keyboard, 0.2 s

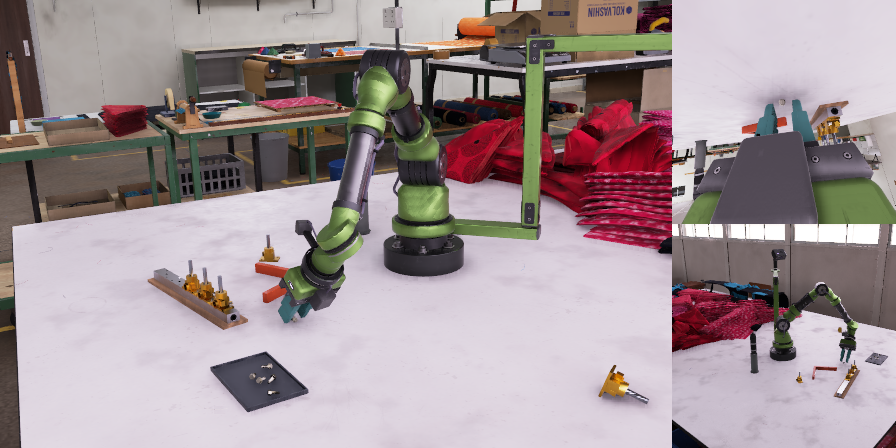R -97 517 1213, -40 75 52, -79 0 -61, 24. Camera 540, -1 29 96, 100 4 0

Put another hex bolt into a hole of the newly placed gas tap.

> d2 s1 i9 j7
